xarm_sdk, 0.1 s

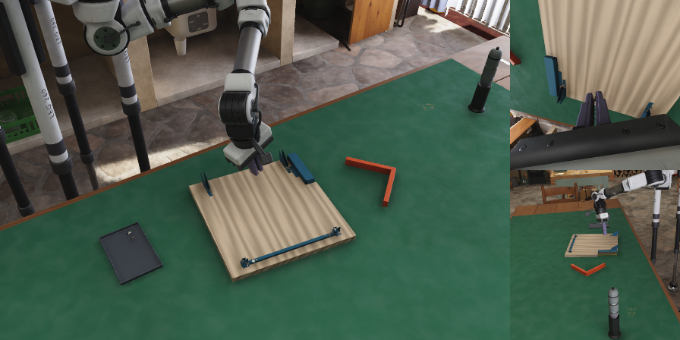R 675 -47 84, 5 29 -95, -30 -91 -30, 5. Base. Camera 1086 -854 896, -34 66 -67, 89 46 0
arm.set_servo_cartesian([675.3, -47.2, 83.8, -162.8, 2.3, -17.9])
arm.set_gripper_position(39)
base.move(0.0, 0.0, 0.0)

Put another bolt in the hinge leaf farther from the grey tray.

arm.set_servo_cartesian([699.5, -0.7, 82.1, -170.9, 9.0, -28.7])
arm.set_gripper_position(49)
base.move(0.0, -0.1, 0.0)
